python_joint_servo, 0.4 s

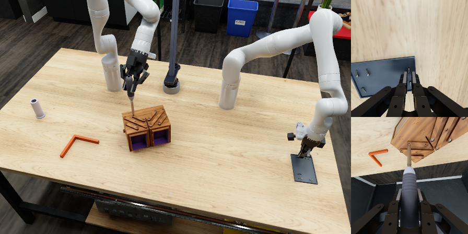R joints 33 9 -36 112 53 65 73, 396 -84 316, 64 -15 -75, 23 97 0, 29. L joints -70 49 -35 96 39 52 109, 358 694 43, -9 -1 -100, -100 4 8, 8. Camera 1250 296 1046, -69 -15 -70, -22 98 1
right.servo_j([0.580, 0.164, -0.624, 1.954, 0.920, 1.138, 1.268])
right.gripper.move(0.029)
left.servo_j([-1.225, 0.862, -0.619, 1.678, 0.675, 0.901, 1.904])
left.gripper.move(0.008)

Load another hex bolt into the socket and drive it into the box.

right.servo_j([0.582, 0.170, -0.622, 1.962, 0.927, 1.131, 1.255])
right.gripper.move(0.000)
left.servo_j([-1.200, 0.887, -0.598, 1.672, 0.690, 0.895, 1.886])
left.gripper.move(0.009)
